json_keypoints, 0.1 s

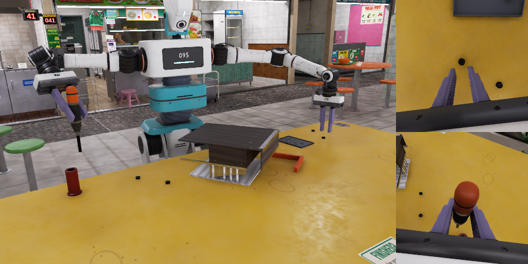R 493 -515 275, 66 31 -68, 42 -91 0, 34. L 451 605 44, 0 0 -100, -94 -34 0, 27. Base. Camera 1543 -577 500, -87 40 -29, 42 91 -4
{"right": {"points": [413.9, -551.2, 356.9, 482.0, -490.0, 274.8, 504.7, -539.0, 274.9]}, "left": {"points": [450.6, 605.8, 163.9, 428.4, 597.3, 43.9, 472.8, 613.5, 43.9]}, "base": [0.0, 0.0, 0.000]}

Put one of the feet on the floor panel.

{"right": {"points": [399.6, -576.0, 333.4, 477.4, -534.0, 251.7, 485.0, -552.5, 251.9]}, "left": {"points": [450.8, 606.1, 164.2, 428.5, 597.5, 44.2, 472.9, 613.8, 44.1]}}
